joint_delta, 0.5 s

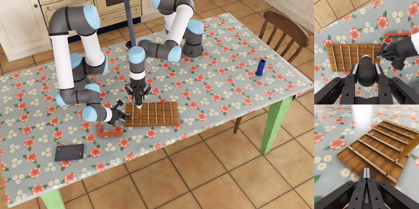R joints -18 17 129 112 50 43, 455 -248 792, -21 74 -64, 96 28 1, 0. L joints 42 36 63 100 89 19, 516 -183 976, 2 -4 -100, -40 -92 3, 36. Camera 1603 -565 2151, -62 28 -73, 42 91 -1

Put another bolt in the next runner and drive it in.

R502503502511502504500 L500501506507500500491
